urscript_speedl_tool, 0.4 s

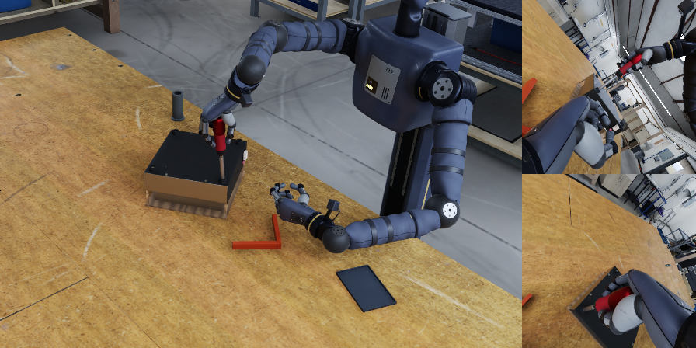R -51 899 1520, 16 98 10, -99 16 -3, 22, tips 16 28 123, 24 66 125, 5 65 124, -10 43 56, -22 41 51. L 138 1020 1511, -12 -17 98, 99 0 12, 3, tips 18 -34 106, 18 -60 108, 6 -43 74, -10 -40 66, -21 -39 60. Base. Camera 1152, 4 55 84, 100 -6 0

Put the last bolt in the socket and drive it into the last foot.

speedl(in_tool([0.008, -0.007, 0.000, -0.04, -0.10, -0.69]), a=5) # right
rq_move(236) # right
set_thumb([0.000, 0.000, 0.000]) # right
set_index([0.000, 0.000, 0.000]) # right
set_middle([0.000, 0.000, 0.000]) # right
set_ring([0.000, 0.000, 0.000]) # right
set_little([0.000, 0.000, 0.000]) # right
speedl(in_tool([0.000, 0.000, 0.000, 0.00, 0.00, 0.00]), a=5) # left
rq_move(248) # left
set_thumb([0.000, 0.000, 0.000]) # left
set_index([0.000, 0.000, 0.000]) # left
set_middle([0.000, 0.000, 0.000]) # left
set_ring([0.000, 0.000, 0.000]) # left
set_little([0.000, 0.000, 0.000]) # left
set_base([0.000, 0.000, 0.000])
